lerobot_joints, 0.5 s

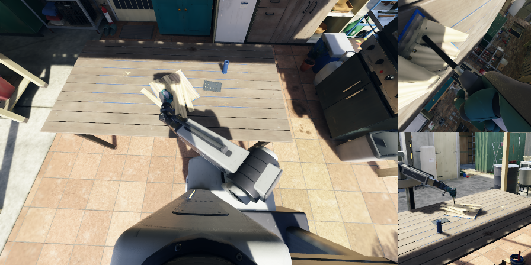R joints -50 65 50 -103 -41 26, 580 375 151, 87 -46 -14, 45 88 -11, 0, tips 36 63 103, 19 31 73, 6 29 74, -8 25 70, -20 27 71. Torso joints 690. Base. Camera 9 175 884, 36 1 -93, 3 -100 0
{"j1.pos": -50.0, "j2.pos": 65.1, "j3.pos": 49.8, "j4.pos": -103.3, "j5.pos": -41.3, "j6.pos": 26.2, "grip.pos": 0, "thumb_x.pos": 35.7, "thumb_y.pos": 62.8, "thumb_z.pos": 103.4, "index_x.pos": 19.1, "index_y.pos": 31.4, "index_z.pos": 73.0, "middle_x.pos": 5.6, "middle_y.pos": 29.3, "middle_z.pos": 73.8, "ring_x.pos": -8.3, "ring_y.pos": 24.9, "ring_z.pos": 70.1, "little_x.pos": -20.4, "little_y.pos": 27.5, "little_z.pos": 70.9, "t1.pos": 690.2, "forward.pos": 0.0, "left.pos": 0.0, "turn_left.pos": 0.0}

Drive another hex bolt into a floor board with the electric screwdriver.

{"j1.pos": -49.9, "j2.pos": 65.1, "j3.pos": 49.6, "j4.pos": -103.5, "j5.pos": -41.1, "j6.pos": 25.9, "grip.pos": 0, "thumb_x.pos": 34.3, "thumb_y.pos": 65.4, "thumb_z.pos": 102.3, "index_x.pos": 20.0, "index_y.pos": 30.2, "index_z.pos": 65.8, "middle_x.pos": 5.5, "middle_y.pos": 28.3, "middle_z.pos": 73.8, "ring_x.pos": -8.3, "ring_y.pos": 28.9, "ring_z.pos": 56.1, "little_x.pos": -17.9, "little_y.pos": 27.0, "little_z.pos": 46.2, "t1.pos": 690.1, "forward.pos": -0.1, "left.pos": 0.0, "turn_left.pos": 0.0}
